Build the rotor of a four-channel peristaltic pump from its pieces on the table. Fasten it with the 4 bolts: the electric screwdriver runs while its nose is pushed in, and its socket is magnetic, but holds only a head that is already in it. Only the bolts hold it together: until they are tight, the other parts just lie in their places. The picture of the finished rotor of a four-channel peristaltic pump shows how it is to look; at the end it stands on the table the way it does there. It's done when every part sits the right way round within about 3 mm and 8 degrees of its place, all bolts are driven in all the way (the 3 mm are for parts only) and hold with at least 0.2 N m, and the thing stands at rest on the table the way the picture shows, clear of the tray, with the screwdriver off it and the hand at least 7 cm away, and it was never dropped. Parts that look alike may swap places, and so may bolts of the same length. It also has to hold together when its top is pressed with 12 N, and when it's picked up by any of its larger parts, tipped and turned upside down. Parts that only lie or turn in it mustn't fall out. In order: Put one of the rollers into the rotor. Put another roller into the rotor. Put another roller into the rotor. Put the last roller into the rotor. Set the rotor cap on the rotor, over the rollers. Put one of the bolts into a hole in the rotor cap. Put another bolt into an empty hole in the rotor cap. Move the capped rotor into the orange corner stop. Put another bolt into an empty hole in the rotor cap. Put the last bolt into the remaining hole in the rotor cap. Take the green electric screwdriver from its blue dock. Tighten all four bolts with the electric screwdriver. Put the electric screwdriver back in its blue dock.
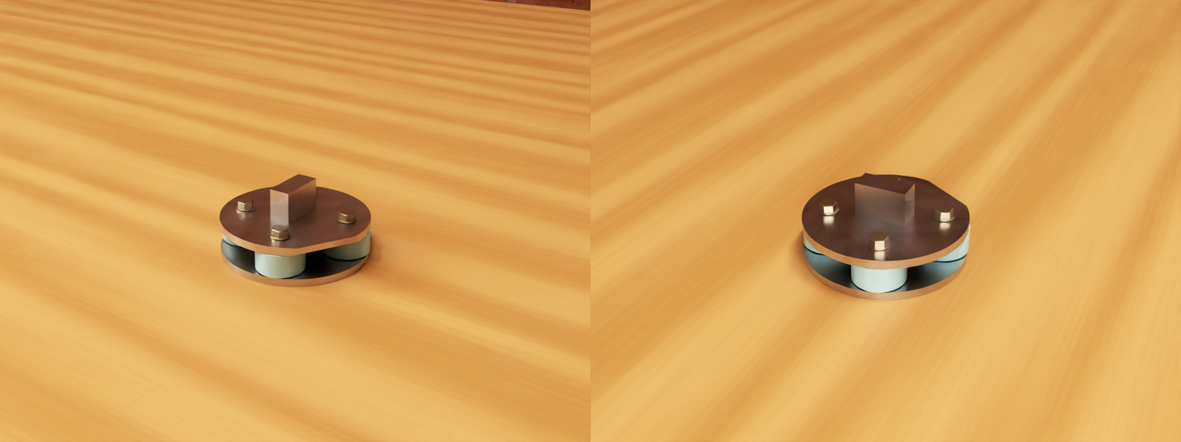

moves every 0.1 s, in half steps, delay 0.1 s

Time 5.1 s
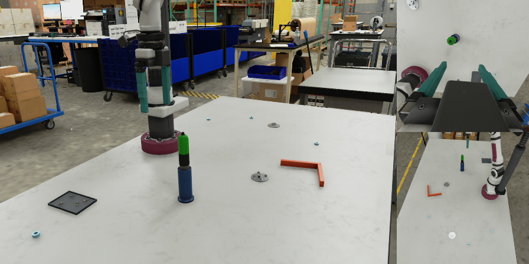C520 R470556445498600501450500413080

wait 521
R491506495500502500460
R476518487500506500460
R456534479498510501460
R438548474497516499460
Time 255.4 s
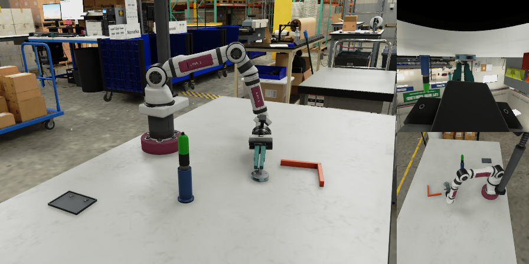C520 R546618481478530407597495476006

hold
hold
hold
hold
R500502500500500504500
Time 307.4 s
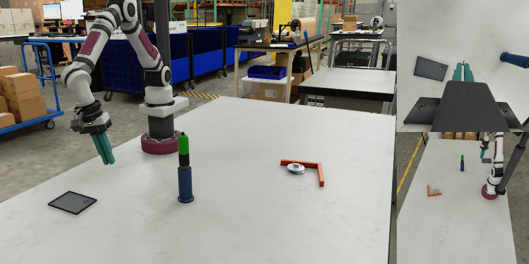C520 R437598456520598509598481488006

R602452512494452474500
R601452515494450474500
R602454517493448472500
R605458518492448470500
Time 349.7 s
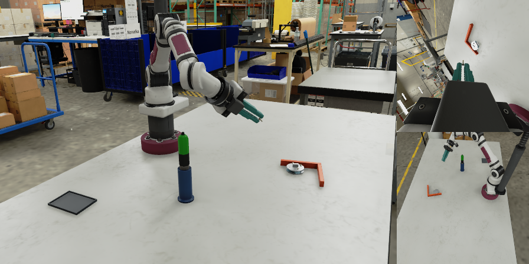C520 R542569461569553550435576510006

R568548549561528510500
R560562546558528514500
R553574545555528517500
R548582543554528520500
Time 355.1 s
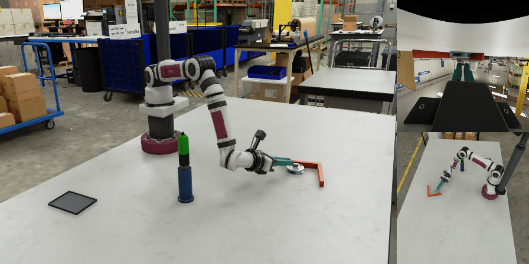C520 R574616492583527548451497587006

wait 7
R502504499498500496500
R502508499498500492500
R500508500498500492500
hold
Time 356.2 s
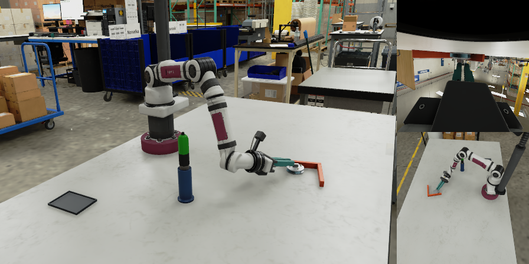C520 R574617492584525548450499587006

hold
hold
hold
hold
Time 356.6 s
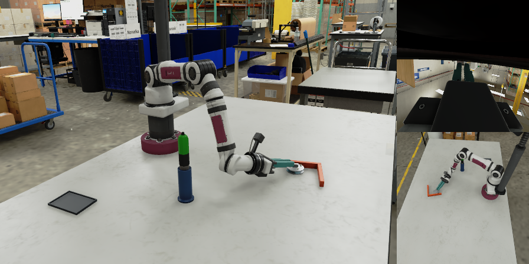C520 R574617492585523548451501587006

hold
hold
R500502500
hold
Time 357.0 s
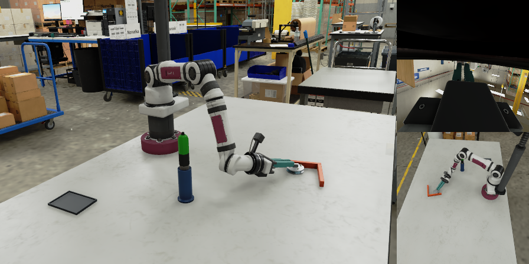C520 R574617492585523548451501587006

hold
R500504500502500504500
R500506500505500506500
R500508500506500508500
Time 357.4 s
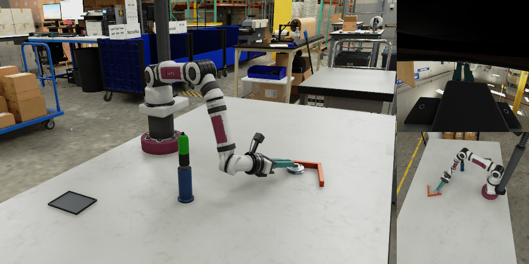C520 R574617492584523548451499587006

hold
hold
hold
R499508503
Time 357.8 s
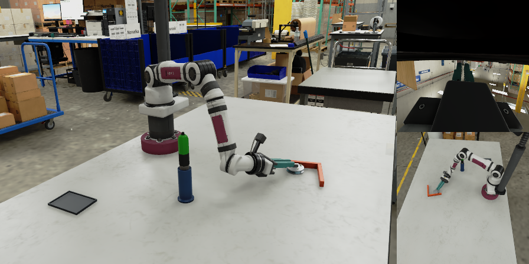C520 R574617492584524549451495587006

hold
hold
hold
hold
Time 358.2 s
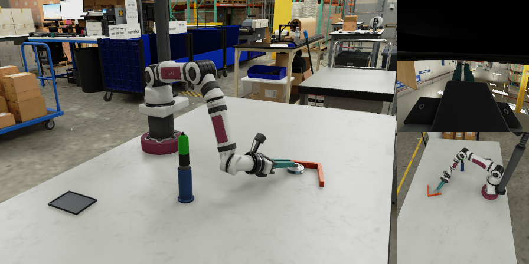C520 R574617492584524549451496587006

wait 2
R500502500
R500494500501500502500
R500490500500500500500
hold
R500496500
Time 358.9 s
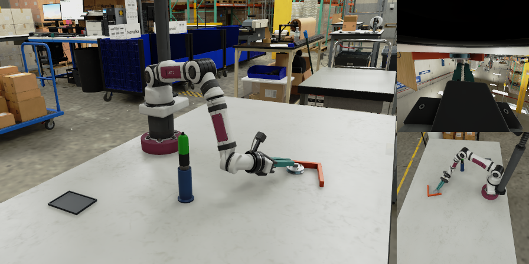C520 R574616492584524549451495587006

hold
hold
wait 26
R501502502497500504500
R501504502495502504500
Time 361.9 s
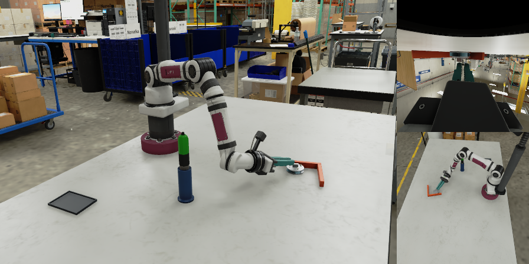C520 R574616492584524549451495587006

hold
hold
hold
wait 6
R500504500
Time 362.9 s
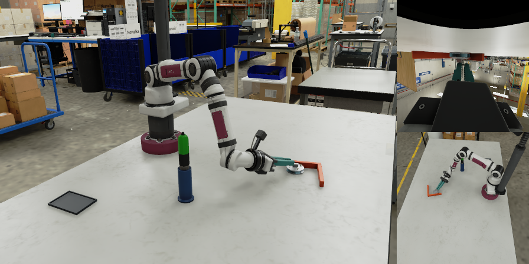C520 R574616492584527548452496587006

R500508500497500499500
R500508500496500497500
hold
hold
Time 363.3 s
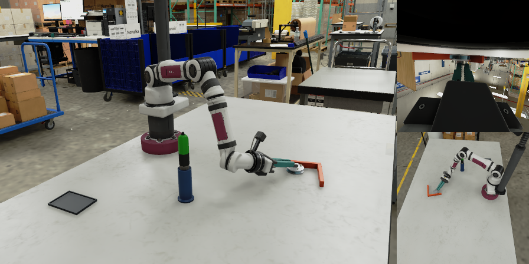C520 R574618492584527547451498587006

hold
hold
hold
hold
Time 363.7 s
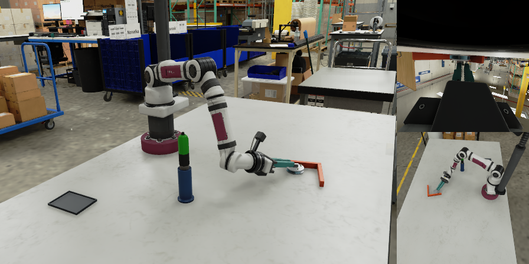C520 R574618492584527547451498587006

hold
hold
hold
hold
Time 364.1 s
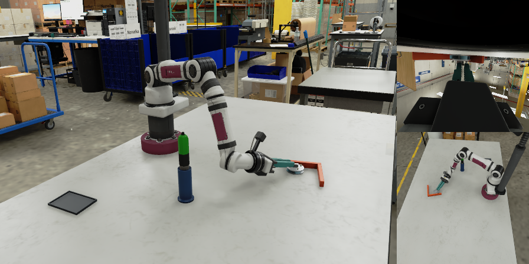C520 R574618492584527547451498587006

R500504500
R500506500504500498500
hold
R500502500
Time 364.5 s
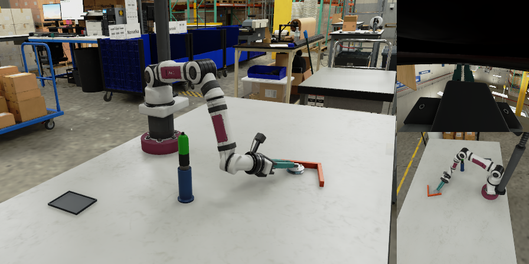C520 R574618492584525548451497587006

hold
hold
hold
hold
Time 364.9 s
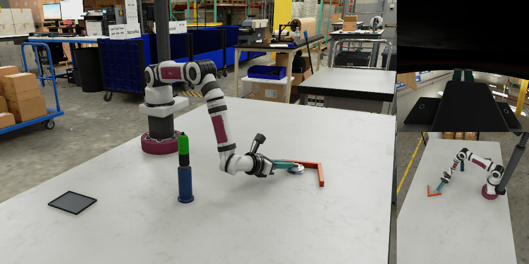C520 R574619492584525548451497587006

hold
hold
hold
hold
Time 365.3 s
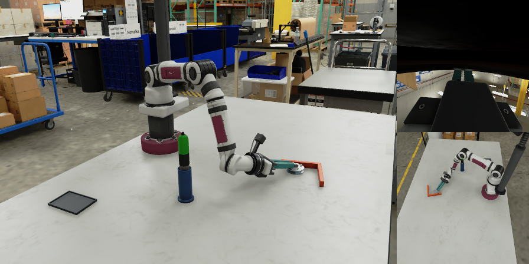C520 R574619492584525548451497587006

hold
hold
hold
hold
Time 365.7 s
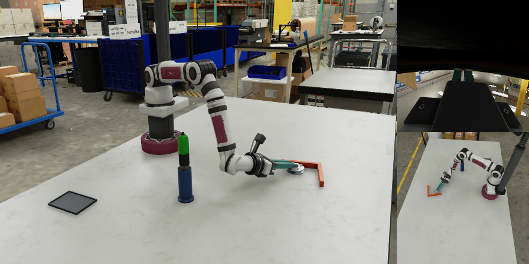C520 R574619492584525548451497587006

hold
hold
hold
hold
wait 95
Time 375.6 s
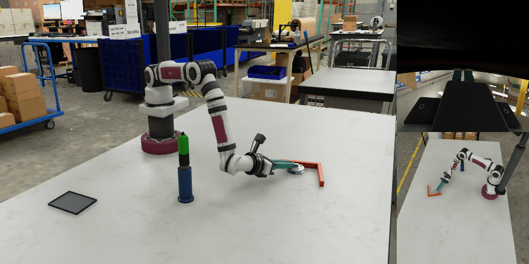C520 R574619492584525548451497587006

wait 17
R500500500500500500514
R500500500500500500504
hold
hold
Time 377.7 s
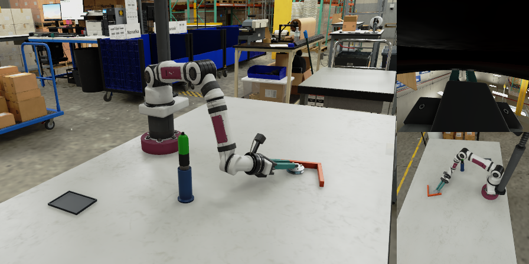C520 R574619492584525548451497587010

R497494499
R488478493
R471460485496496500500
R449448478486486503500
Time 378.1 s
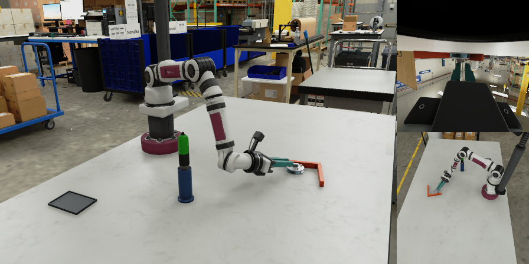C520 R572615491584526548451497587010

R430444476476478505540
R420446477470472506540
R415448477466466508540
R411450477461464510533
